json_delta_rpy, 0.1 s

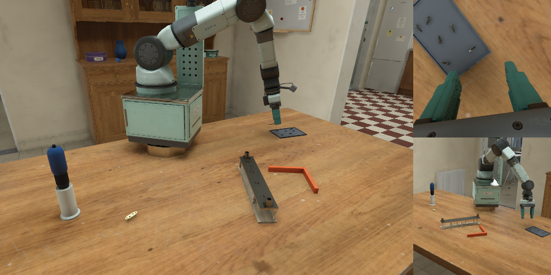R -242 444 87, -2 25 -97, 100 9 1, 58. Camera 911 387 472, -89 -21 -40, -24 97 2

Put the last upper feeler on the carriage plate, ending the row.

{"arm": {"position": {"x": -22.2, "y": -1.5, "z": -2.7}, "rotation": {"roll": 0.7, "pitch": 0.0, "yaw": 3.5}}}
